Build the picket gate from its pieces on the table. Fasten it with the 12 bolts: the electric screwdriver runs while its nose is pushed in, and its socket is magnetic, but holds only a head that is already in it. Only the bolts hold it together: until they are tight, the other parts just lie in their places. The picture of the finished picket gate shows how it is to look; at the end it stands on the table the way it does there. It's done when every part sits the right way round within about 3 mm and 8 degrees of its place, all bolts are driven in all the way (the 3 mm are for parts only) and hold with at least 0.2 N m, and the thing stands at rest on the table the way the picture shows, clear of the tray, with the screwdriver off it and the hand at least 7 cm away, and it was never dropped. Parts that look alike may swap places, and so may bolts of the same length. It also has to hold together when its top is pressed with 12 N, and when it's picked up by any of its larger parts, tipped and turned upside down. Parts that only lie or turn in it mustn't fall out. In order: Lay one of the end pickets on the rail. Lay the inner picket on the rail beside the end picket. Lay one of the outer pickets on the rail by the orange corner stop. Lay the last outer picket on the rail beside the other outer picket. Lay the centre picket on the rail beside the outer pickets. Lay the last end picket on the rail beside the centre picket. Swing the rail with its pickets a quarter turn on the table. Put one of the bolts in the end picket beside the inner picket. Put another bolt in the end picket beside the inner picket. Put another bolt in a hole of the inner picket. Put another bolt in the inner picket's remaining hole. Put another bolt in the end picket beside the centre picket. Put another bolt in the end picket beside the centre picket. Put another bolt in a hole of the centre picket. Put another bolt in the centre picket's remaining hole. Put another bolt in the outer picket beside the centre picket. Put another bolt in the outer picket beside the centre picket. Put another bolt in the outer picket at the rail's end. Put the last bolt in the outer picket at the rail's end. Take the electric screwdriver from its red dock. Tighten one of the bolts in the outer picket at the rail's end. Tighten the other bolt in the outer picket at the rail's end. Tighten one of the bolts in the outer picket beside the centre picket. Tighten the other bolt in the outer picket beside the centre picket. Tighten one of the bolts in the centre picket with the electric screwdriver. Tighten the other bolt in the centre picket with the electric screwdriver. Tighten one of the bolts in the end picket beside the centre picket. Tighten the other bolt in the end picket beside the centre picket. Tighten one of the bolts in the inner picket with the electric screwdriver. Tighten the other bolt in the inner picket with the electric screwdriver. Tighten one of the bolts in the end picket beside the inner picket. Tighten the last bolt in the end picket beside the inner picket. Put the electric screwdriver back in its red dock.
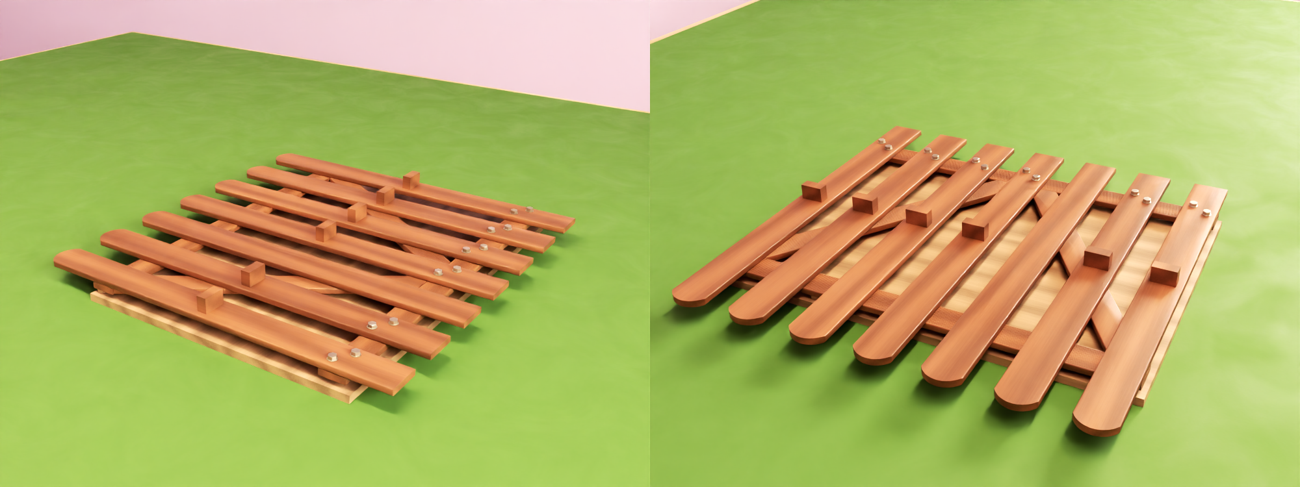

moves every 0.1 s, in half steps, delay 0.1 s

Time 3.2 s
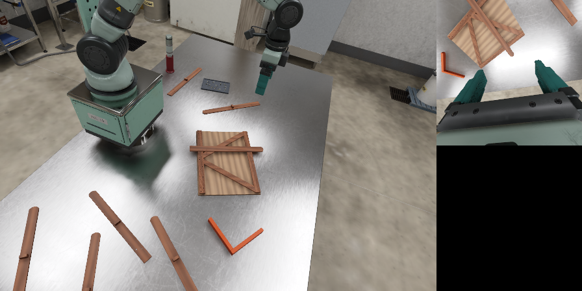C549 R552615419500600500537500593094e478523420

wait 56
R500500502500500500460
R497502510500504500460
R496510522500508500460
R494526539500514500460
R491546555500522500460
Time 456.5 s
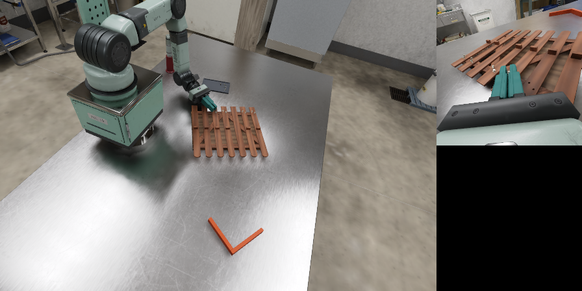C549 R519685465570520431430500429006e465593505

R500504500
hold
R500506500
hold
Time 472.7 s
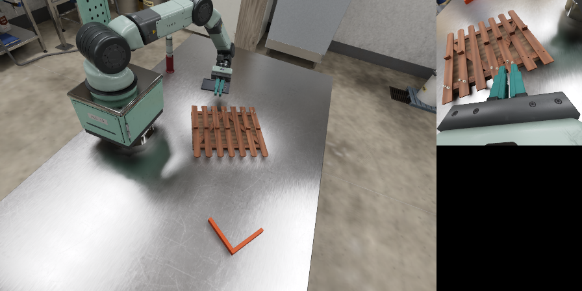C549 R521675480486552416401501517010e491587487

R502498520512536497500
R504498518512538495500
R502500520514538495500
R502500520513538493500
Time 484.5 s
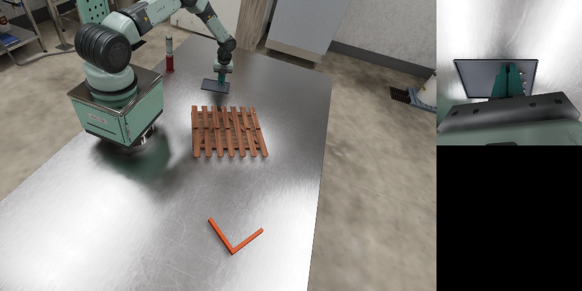C549 R527693528501600500600499507006e476579497

hold
R500494500
R500490498
R499486494
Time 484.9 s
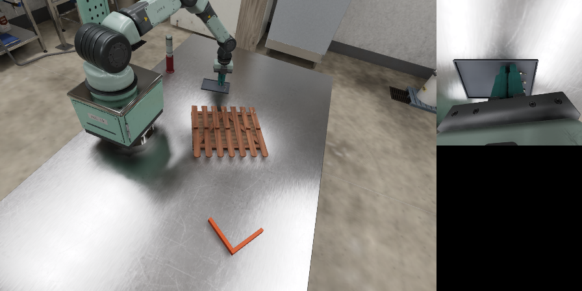C549 R527693528501600500600500507007e476579497

R495488488
R495498486
R495510488
R497514492
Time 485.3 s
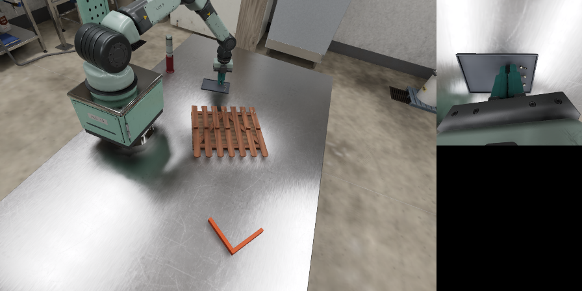C549 R526691526501600500600499507007e475576496

R498512496
R498506500
R498502502500500500514
R500500502500500500503
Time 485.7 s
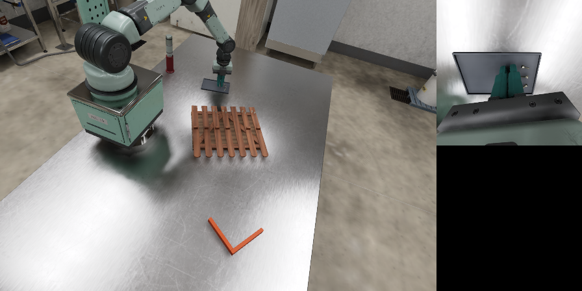C549 R526693525501600500600499507007e476577496

R500500500
R500500498500500500497
R500500500500500500497
hold
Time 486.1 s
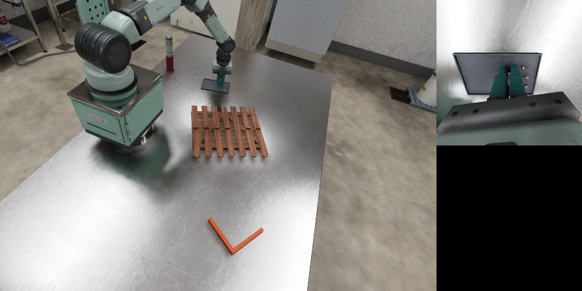C549 R526693525501600500600499507009e476577496

R500500500500500500497
hold
hold
R500500500500500502497
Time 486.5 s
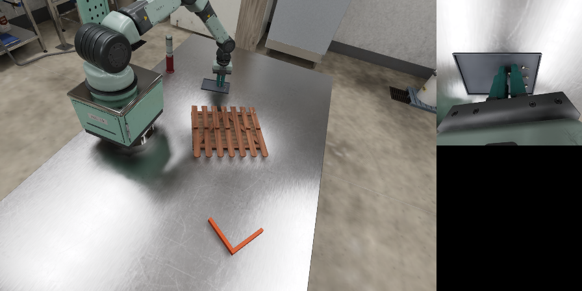C549 R526693525501600500600499507015e476577496

hold
R500500500500500500500
hold
hold
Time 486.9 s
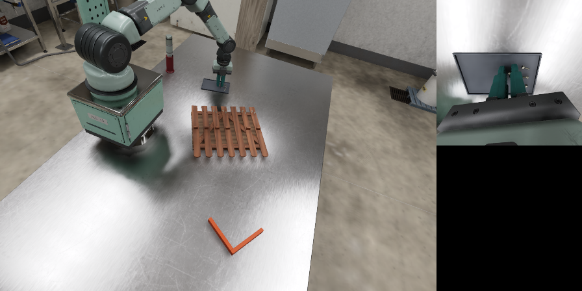C549 R526693525500600500600500507012e476577496

hold
hold
R500500500500500500503
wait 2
R500500500500500500497
hold
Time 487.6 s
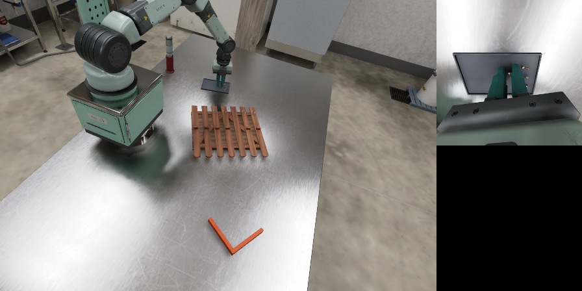C549 R526693525500600500600500507015e476577496

hold
hold
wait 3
R500500500500500500503
hold
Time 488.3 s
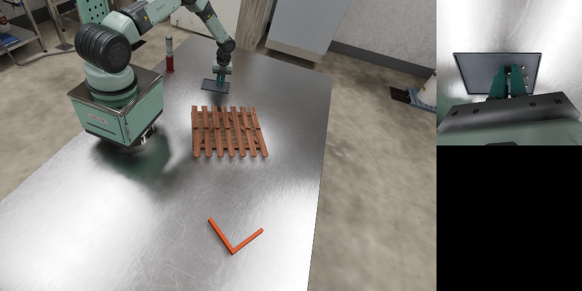C549 R526693525500600500600500507012e476577496

R500500500500500500497
hold
hold
hold
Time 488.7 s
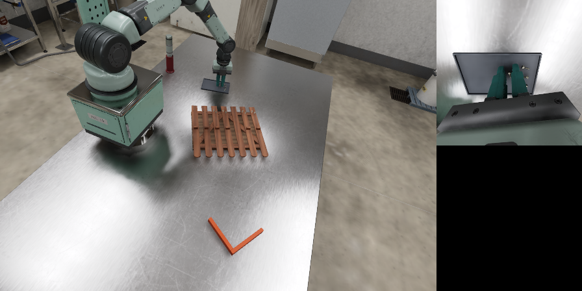C549 R526693525500600500600500507011e476577496

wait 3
R500500500500500500503
hold
hold
R500500500500500500497
hold
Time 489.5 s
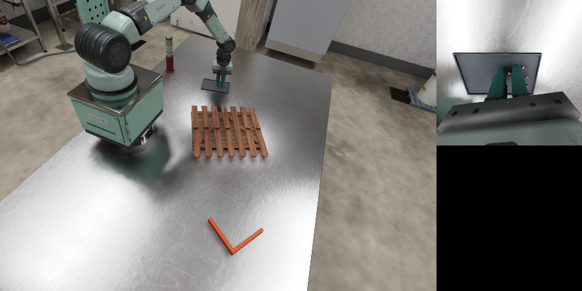C549 R526693525500600500600500507015e476577496

hold
hold
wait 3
R500496500500500500503
R500488500
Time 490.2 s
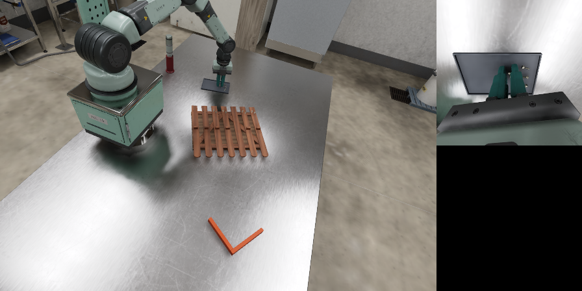C549 R526693525500600500600500507012e476577496

R500480500
R502478498500500500497
R501474494
R503470488
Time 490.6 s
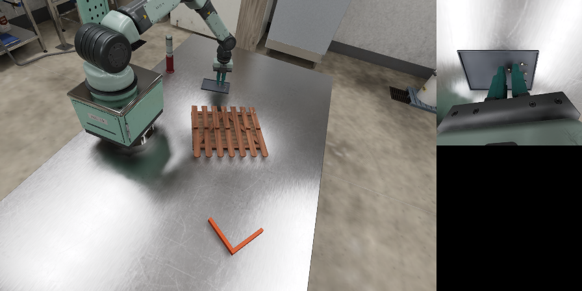C549 R526689525500600500600500507015e475574496

R503472486
R503482488
hold
R500498498
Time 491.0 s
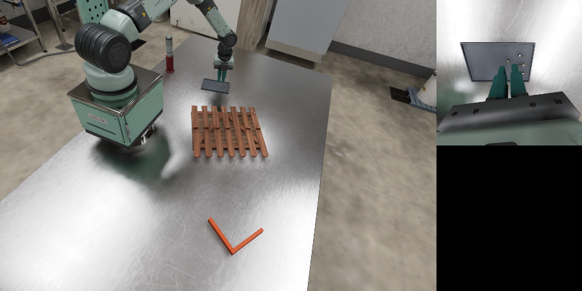C549 R526684522500600500600500507012e475569494

R500500498
hold
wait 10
R500504502
R500508504
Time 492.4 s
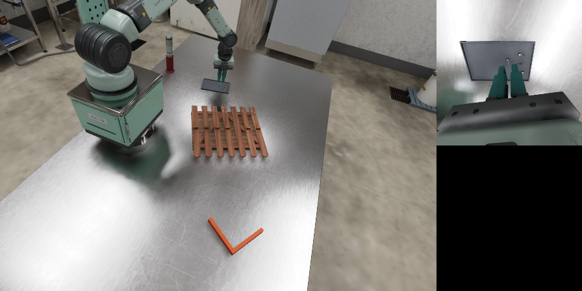C549 R526684522500600500600500507012e475569494

R499514510
R498520518
R496524522500498500500
R496524522
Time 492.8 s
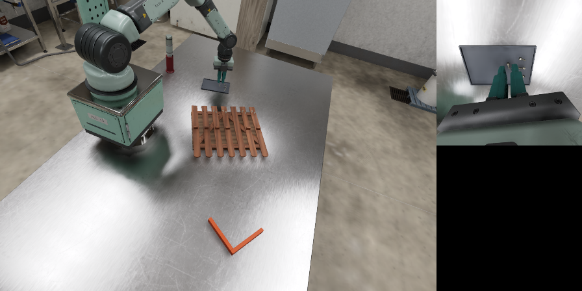C549 R526687524500600500600500507012e475572495

R495520515
R499514506
R500510502
R500510500
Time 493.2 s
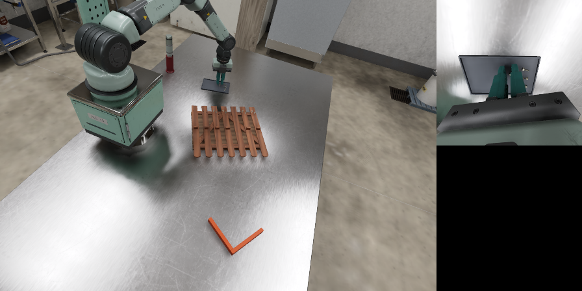C549 R526691527500600499600500508012e475577497

R500508498
R500506498
hold
hold
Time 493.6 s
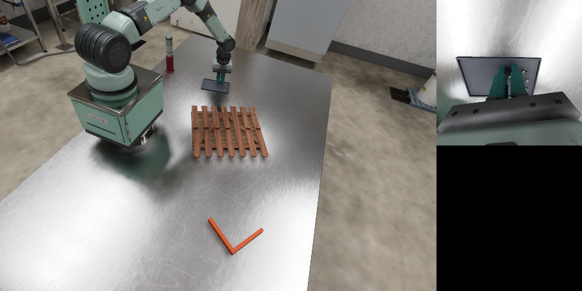C549 R526693527500600500600500508012e476578497

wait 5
R500500500500500500488
hold
hold
hold
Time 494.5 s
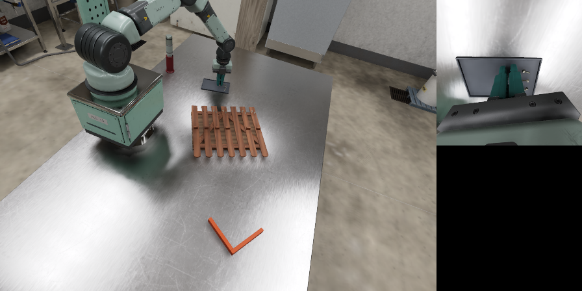C549 R526693527500600500600500508007e476578497

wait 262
R500496500
R498484500
R498474498502498500500
R497468494504492500500
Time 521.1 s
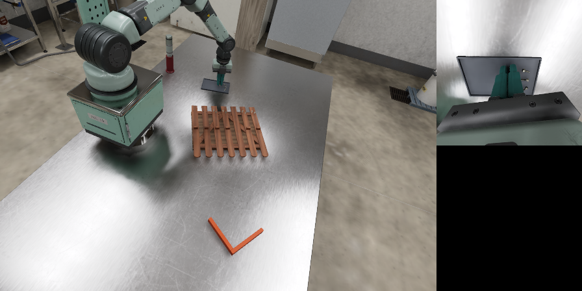C549 R525692527500600500600500508006e475577496

R495470488506484501500
R492472485510476503500
R490478479512470503500
R487482475515466505500
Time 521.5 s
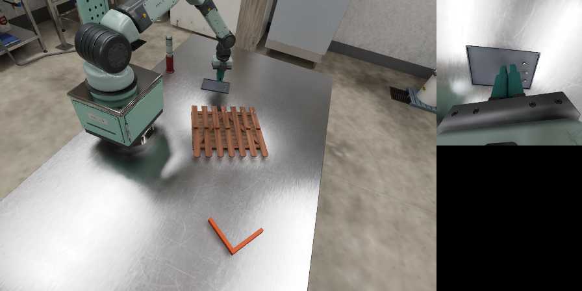C549 R524686525499600504598500519006e477568493

R485484473515464505500
R486486475515464507500
R486486475513464507500
R487486475513464509500
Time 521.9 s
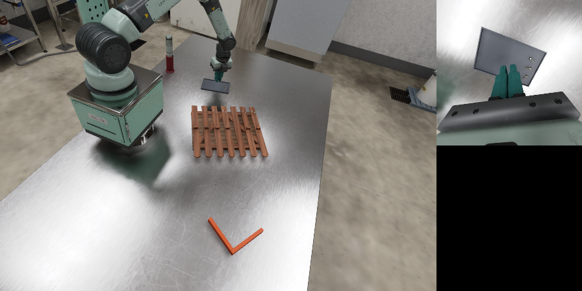C549 R521682520494599514590499543006e484560482

R487486473513464509500
R489488473511464511500
R491490473511464511500
R491492473511464511500
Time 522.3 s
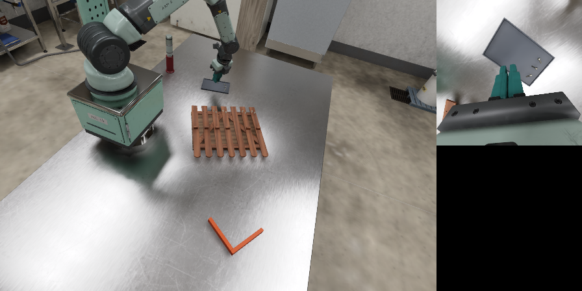C549 R519679514483597520576500565006e491557472

R491494473511464513500
R491494473509466513500
R493494471507466513500
R491492469507464513500
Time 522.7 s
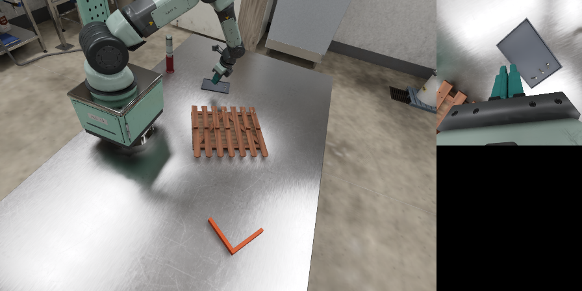C549 R517678508470593521557500582006e498558464

R493494469507464513500
R493494471506464516500
R493494471504464516500
R493494471503464514500
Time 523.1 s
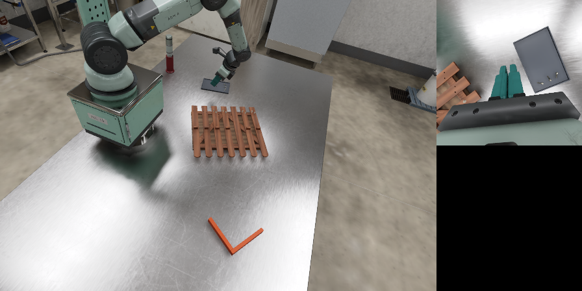C549 R516676502456588516533500594006e502562459

R493496471504464516500
R493496473502464516500
R493496471500464516500
R495494472499464514500
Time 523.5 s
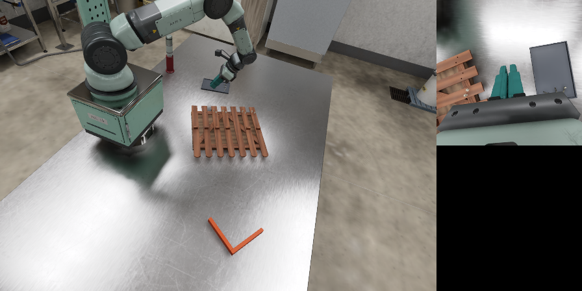C549 R514675496444582504507500600006e505567458

R495496472499464514500
R495496472498464516500
R495496472496464517500
R497496474495464515500
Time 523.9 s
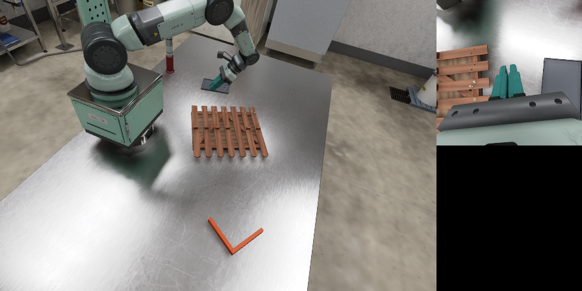C549 R513674490436576488482500598006e506572460

R497498474495464515500
R497498474493464515500
R495498474493464513500
R495498474491464513500
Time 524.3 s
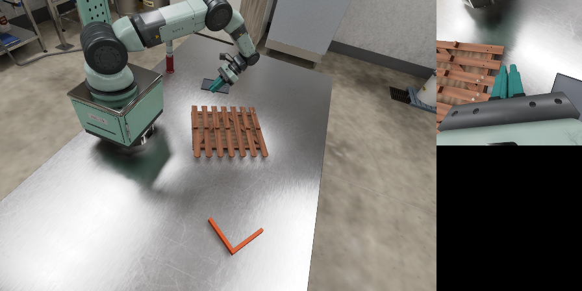C549 R513674484434568469457500590006e506578464

R497498474491464513500
R500500476491464511500
R498500476489464511500
R498500476489464511500
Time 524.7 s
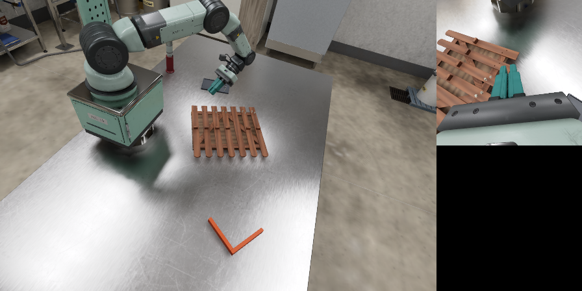C549 R512673479439560448435500576006e504583469

R498500476487464509500
R498502478487464509500
R498502478487464509500
R498502478487464507500
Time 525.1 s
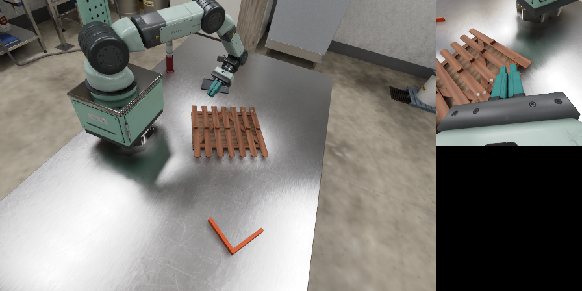C549 R512673474451550429417500556006e501586475

R500502476486464505500
R500502478486464505500
R498502478486464505500
R496504480486462503500
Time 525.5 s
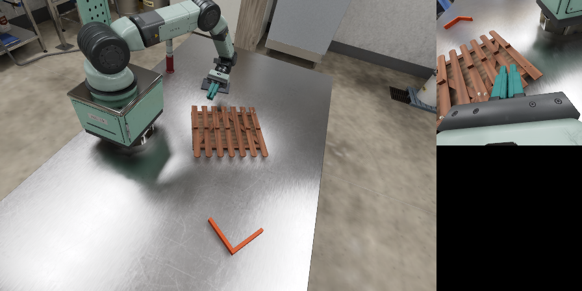C549 R511674469470541414406500533006e497587480

R496506480484464502500
R494506482484464502500
R494506482486466501500
R496508484488466501500
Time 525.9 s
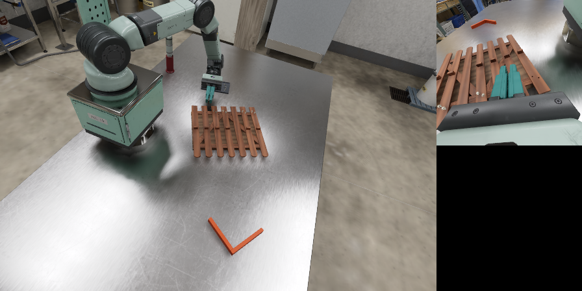C549 R511675465494530405400500507006e491587487

R496514484488470499500
R497522488490476499500
R497524492492484499500
R500524496
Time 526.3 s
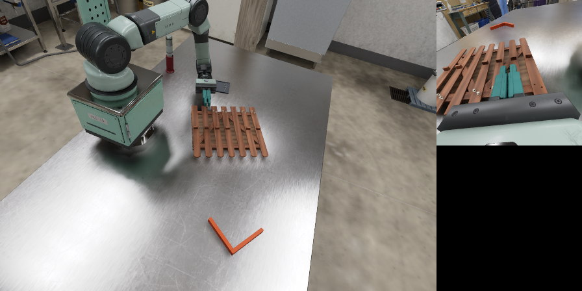C549 R510678462514522403401500485006e486590492

R500520500
hold
R500502500
hold
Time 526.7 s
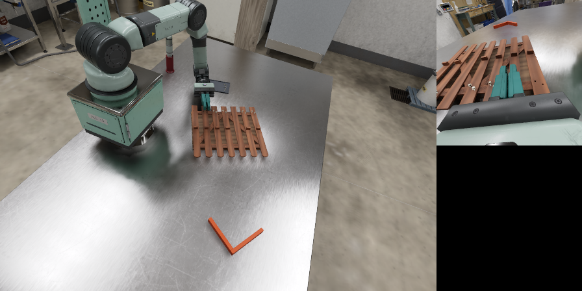C549 R510682462517520403402500482006e485594493

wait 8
R500502498
R500506498
R500506498
R500506500
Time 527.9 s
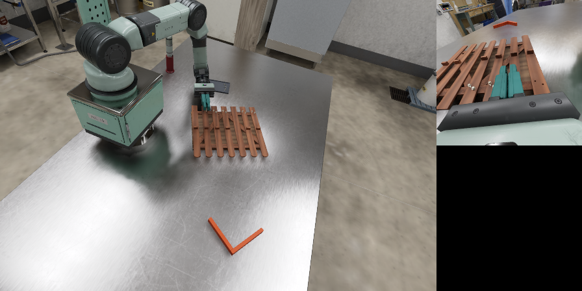C549 R510682461517520404402500482006e485594493

R500506500
hold
R500504500
hold
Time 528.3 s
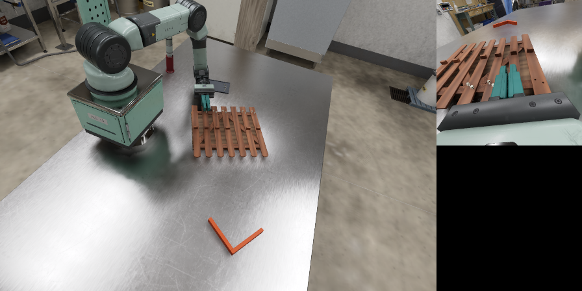C549 R510683461517520403402500482006e485595493

R500504500
hold
R500504500
hold
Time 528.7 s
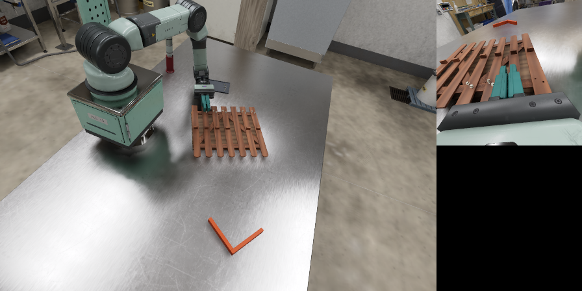C549 R510684461517520403402500482006e485596493

hold
hold
R500502500
hold
R500502500
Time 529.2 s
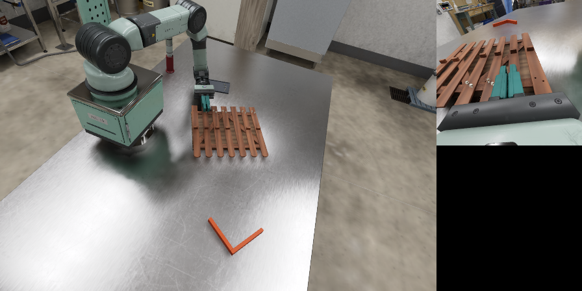C549 R510685461517520404402500482006e485597493

R500502500
R500504500
hold
R500504500
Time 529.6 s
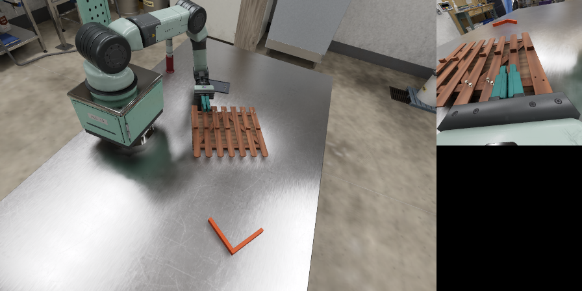C549 R510685461517520404402500482006e485597493

hold
hold
hold
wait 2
Re483496514
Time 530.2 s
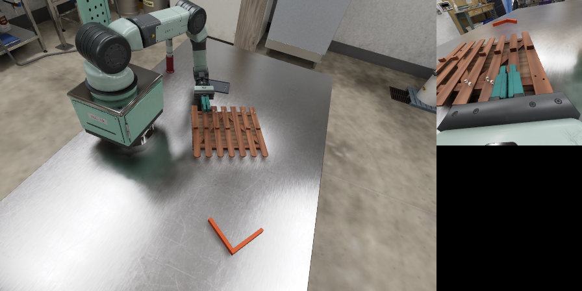C549 R510686461517520404402500482006e485598493

Re483498514
hold
hold
hold
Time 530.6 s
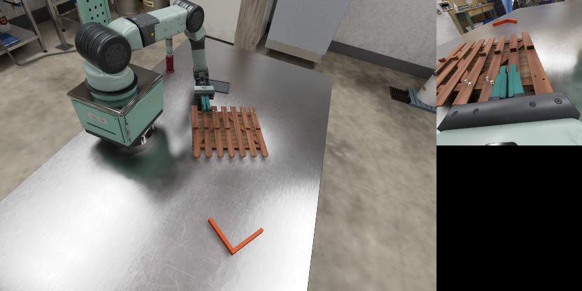C549 R510686461517520404402500482006e483597495

hold
hold
R500500498500500500515
R500500498500500500506
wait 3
